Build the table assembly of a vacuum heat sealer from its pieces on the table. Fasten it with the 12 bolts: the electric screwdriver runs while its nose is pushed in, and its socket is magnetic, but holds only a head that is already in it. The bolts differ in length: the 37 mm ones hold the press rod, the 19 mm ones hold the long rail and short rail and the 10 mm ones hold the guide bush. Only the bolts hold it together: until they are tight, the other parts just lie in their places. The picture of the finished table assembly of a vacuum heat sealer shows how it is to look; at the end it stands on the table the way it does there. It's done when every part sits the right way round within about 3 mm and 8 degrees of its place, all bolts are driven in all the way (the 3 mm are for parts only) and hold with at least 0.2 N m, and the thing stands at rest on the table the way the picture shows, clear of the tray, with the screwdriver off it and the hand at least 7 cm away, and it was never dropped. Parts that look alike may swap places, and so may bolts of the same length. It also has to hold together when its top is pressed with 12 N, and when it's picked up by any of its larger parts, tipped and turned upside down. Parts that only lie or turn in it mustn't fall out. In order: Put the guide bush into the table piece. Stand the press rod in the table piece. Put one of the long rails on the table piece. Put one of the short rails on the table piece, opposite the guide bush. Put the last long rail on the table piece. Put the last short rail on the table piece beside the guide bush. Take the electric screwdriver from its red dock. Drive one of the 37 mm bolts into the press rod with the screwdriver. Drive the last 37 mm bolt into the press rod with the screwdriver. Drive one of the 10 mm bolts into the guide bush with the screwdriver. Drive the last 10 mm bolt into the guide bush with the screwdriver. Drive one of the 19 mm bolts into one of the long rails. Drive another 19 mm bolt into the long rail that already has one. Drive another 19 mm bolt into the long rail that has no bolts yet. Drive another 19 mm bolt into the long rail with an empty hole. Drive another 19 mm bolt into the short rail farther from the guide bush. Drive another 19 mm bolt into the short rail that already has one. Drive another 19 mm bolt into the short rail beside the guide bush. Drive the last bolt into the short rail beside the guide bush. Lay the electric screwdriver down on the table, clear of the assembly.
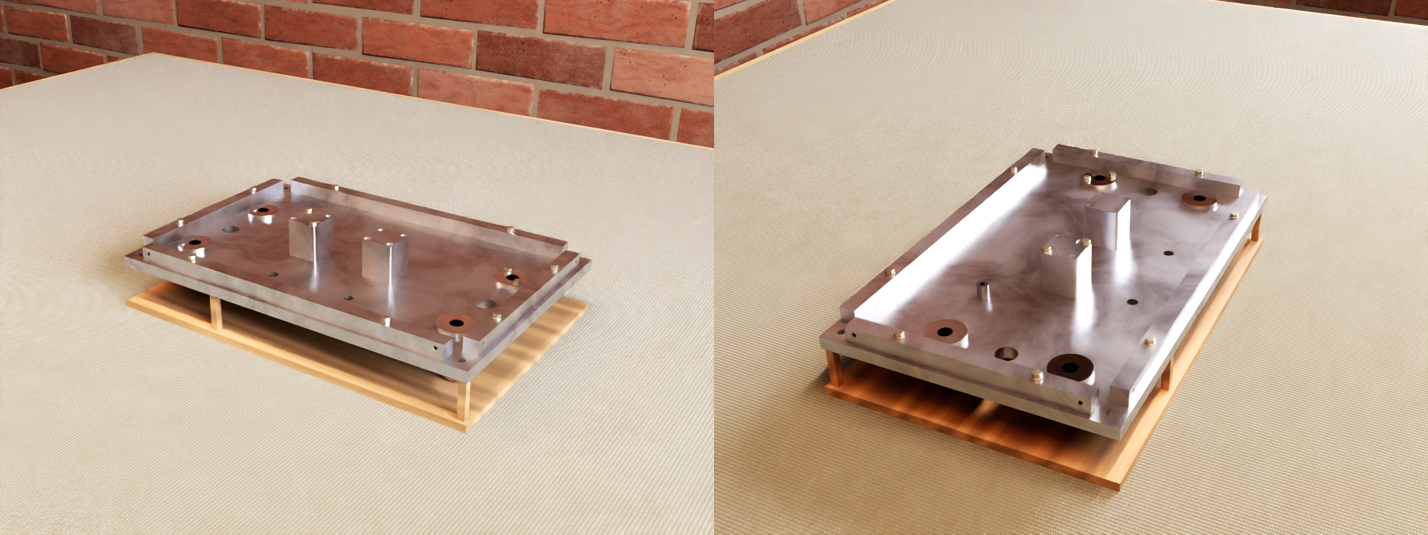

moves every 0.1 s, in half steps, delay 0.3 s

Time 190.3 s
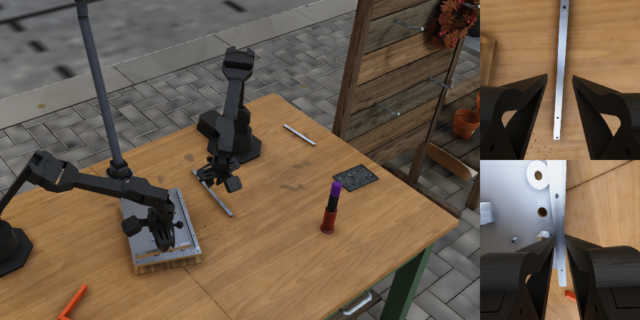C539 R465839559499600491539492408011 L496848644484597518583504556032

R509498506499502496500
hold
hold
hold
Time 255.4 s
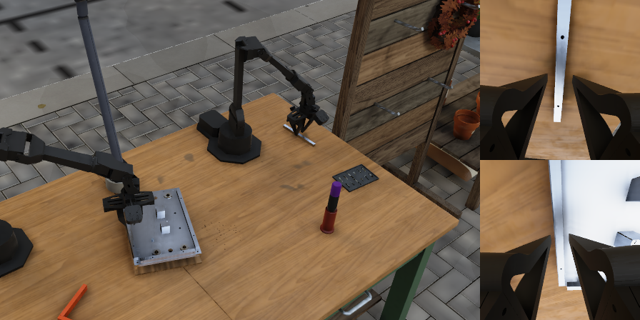C539 R437839584501600491593502537023 L582855741504600501572496569032

L502498501501498498468
hold
hold
hold
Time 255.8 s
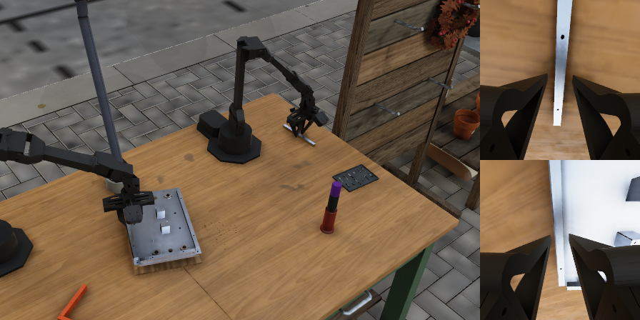C539 R437839584501600491593502537023 L582857741504600501572497569032

hold
hold
hold
hold
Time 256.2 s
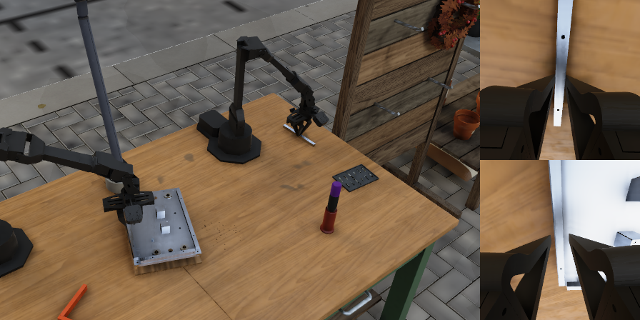C539 R437839584501600491593502537023 L582857741504600501572497569011

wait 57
R510474503502500492500
hold
hold
hold
hold
hold
hold
R508474502
R502460492502502492500 L507478496501498498500
R493444479500506494500 L514452485501496496500
R478434459500512494500 L526430466500496494500
R464436436499516496500 L544414444501494490500
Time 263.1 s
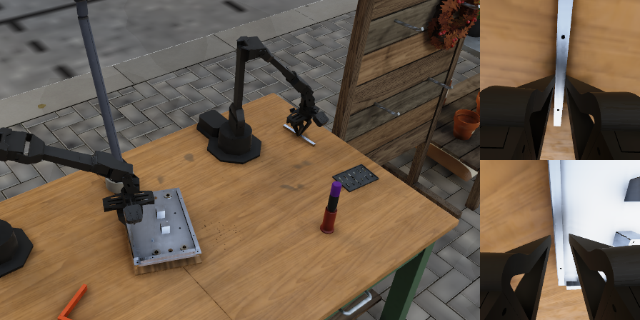C539 R437839584501600492593502537023 L582857741504600501572497570010

R452442418499522496500 L551424419500492492500
R445446406499526496500 L553440396498488493500
R438448400499530496500 L551456381497486495500
R433452395499532496500 L547464374495484495500
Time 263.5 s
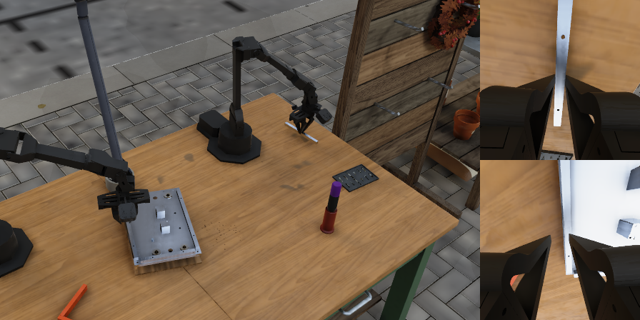C539 R433833578501600491595502532023 L584849735504600500569498572010

R429458396499534496500 L540470368495482496500
R429462396500534494500 L531476363495480496500
R429462402499534496500 L519478362496480499500
R433462405499534496500 L507480361497482497500
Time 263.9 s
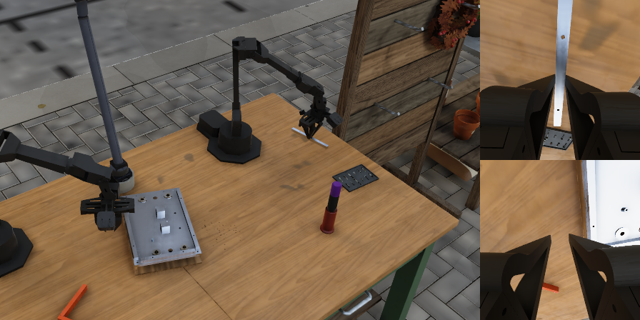C539 R424827563499600491598503517023 L590844717504600499562499579010

R438464417499534496500 L495480360496482499500
R443466426499530496500 L485482357496482499500
R454470442499526496500 L479484355496484499500
R465474455499520496500 L475486356494484498500
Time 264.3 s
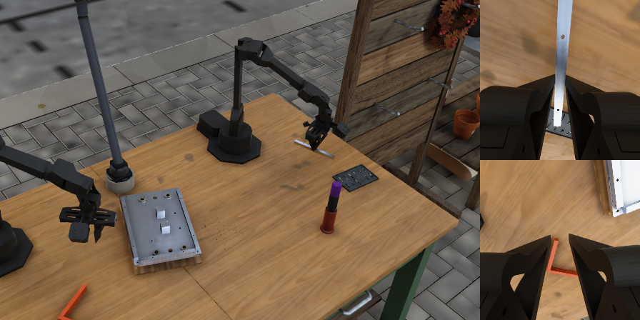C539 R412823546497600491600502496023 L591842694503600497550501586010

R475480470499514496500 L468486359494484498500
R482484481 L461482363494482498500
L449480368496482499500
L437480373496482499500
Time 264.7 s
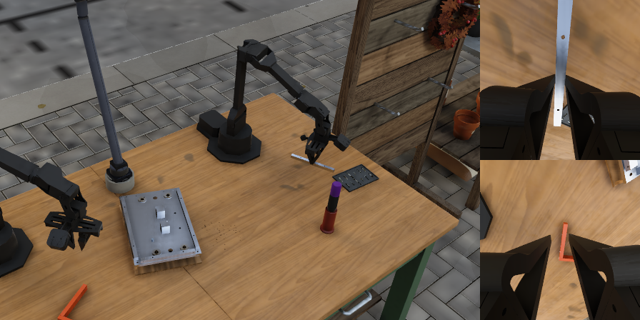C539 R406820538496600491599502484023 L587842672502600496541502591010

R496488499499502498500 L425480380496484501500
R498488499 L416478384494484500500
L408478388494486500500
L403478391496486501500
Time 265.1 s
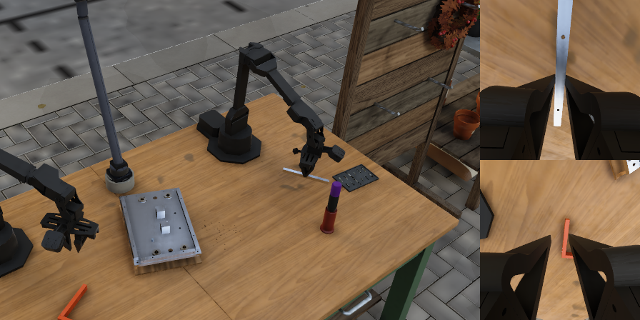C539 R405820537496600491598502482023 L578841656501600496532503595010

L402478396496484501500
L400478402496484501500
L398480412496484501500
L389482420496484501500
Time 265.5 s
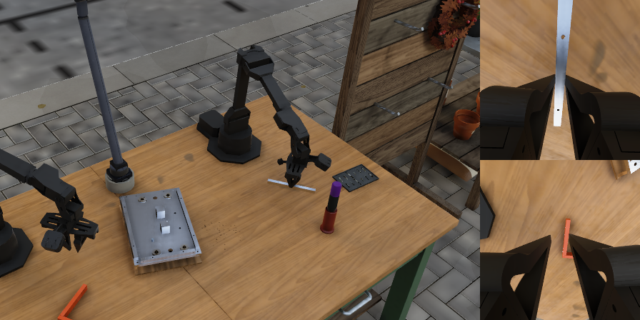C539 R404820537496600491598503482023 L563840640500600495522504597010

L380484432496484501500
L373488440495486503500
L367486447495486503500
L367484449495486503500
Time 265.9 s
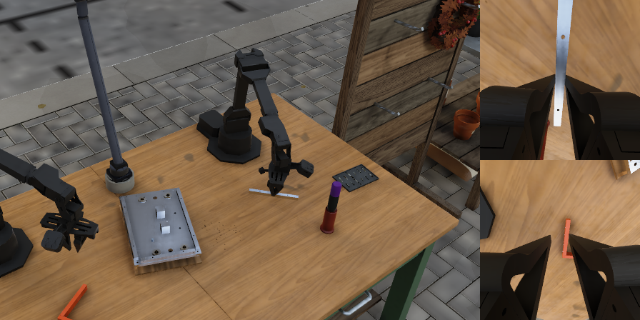C539 R404820537496600491598503482023 L544839626499600495511505599010

L363482454495486503500
L362482460495486503500
L360478468497486503500
L360474472497486503500
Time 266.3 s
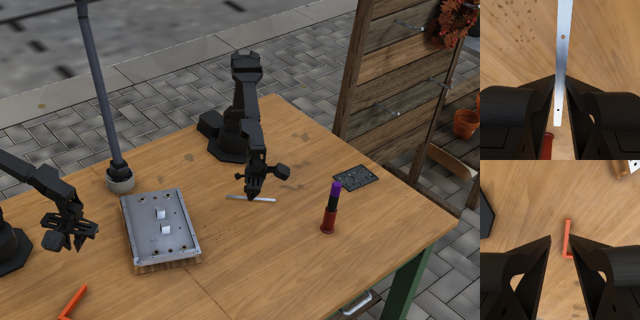C539 R404820537496600491598503482023 L527839620498600495503505600010

L360474482497486503500
L361476493497486503500
L362478506497486503500
L361478516497486503500
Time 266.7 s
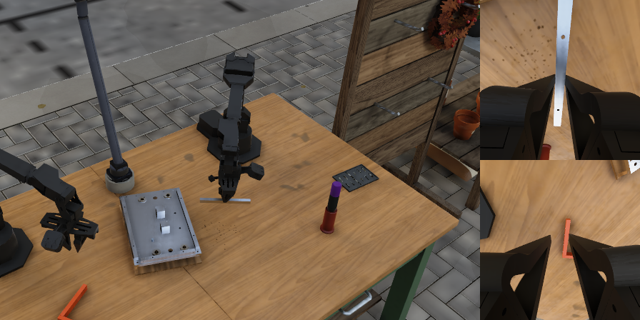C539 R404820537496600491598503482023 L505838616497600496494504600010

L363478525497488503500
L363478529497488503500
L362478533496488505500
L362476533496488505500
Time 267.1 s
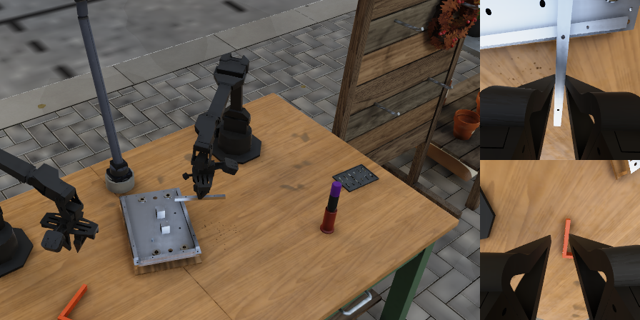C539 R404820537496600491598503482023 L484836618497600497485503599010

L366480534496488505500
L372486535497488503500
L388496530497488503500
L407506522497490503500
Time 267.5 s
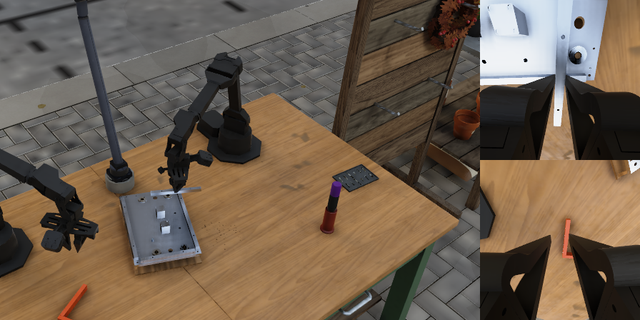C539 R404820537496600491598503482023 L464835624496600497477502597010

L432514513497492503500
L457520507498494501500
L475518501
L486510498
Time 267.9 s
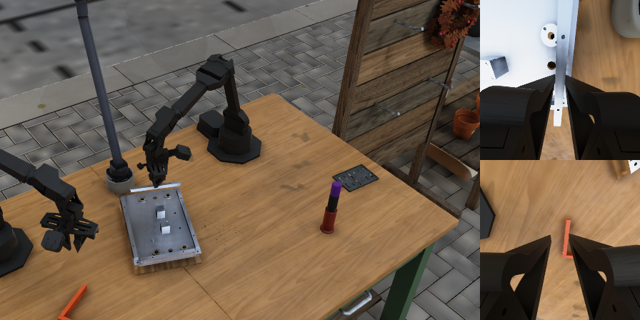C539 R404820537496600491598503482023 L447837630496600497471501596010

L491502495
hold
hold
hold
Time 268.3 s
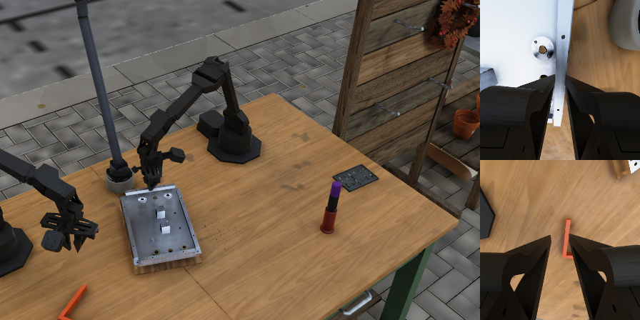C539 R404820537496600491598503482023 L444841631496600497469501595010

hold
hold
hold
hold
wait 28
